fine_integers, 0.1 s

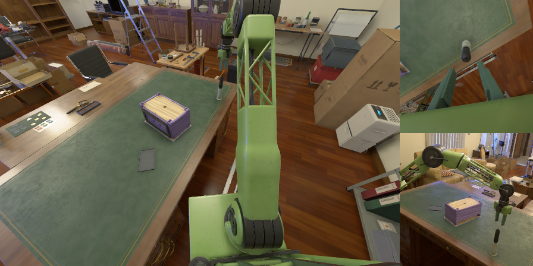R 1027 -79 268, 0 0 -100, 64 -77 0, 46. Base. Head -5 50. Camera 17 188 737, 64 -6 -77, -9 -100 0
102685,-7873,26804,29507,10748,-4,4577,0,0,0,-877,8741

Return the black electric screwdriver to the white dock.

done
